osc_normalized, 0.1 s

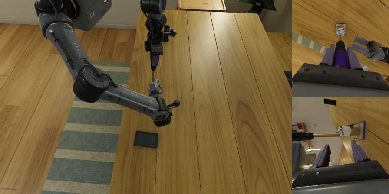R 437 -171 110, -46 83 -31, 38 -13 -92, 60. L 405 -94 246, 0 0 -100, 58 -82 0, 35. Base. Camera 617 -759 918, -21 54 -81, 93 36 0

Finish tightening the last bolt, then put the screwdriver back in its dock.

[0.000, 0.000, 0.000, 0.000, 0.000, 0.000, -0.27, 0.000, 0.000, -0.015, 0.000, 0.000, 0.000, 0.46, 0.000, 0.000, 0.000]
